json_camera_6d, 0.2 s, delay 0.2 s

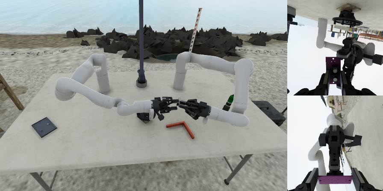R 188 57 838, 100 -5 8, -3 66 75, 62. L 238 55 839, -94 -28 20, -34 70 -63, 20. Camera 741, 2 -78 -62
{"right": {"position": [0.188, 0.057, 0.838], "rotation": [0.086, 0.752, -0.654, -0.029, 0.658, 0.753], "gripper": 0.062}, "left": {"position": [0.238, 0.055, 0.839], "rotation": [-0.033, 0.662, 0.749, -0.341, 0.697, -0.631], "gripper": 0.020}}

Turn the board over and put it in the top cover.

{"right": {"position": [0.184, 0.057, 0.837], "rotation": [0.091, 0.746, -0.660, -0.048, 0.665, 0.745], "gripper": 0.052}, "left": {"position": [0.289, 0.057, 0.835], "rotation": [0.068, 0.703, 0.708, -0.326, 0.686, -0.650], "gripper": 0.053}}
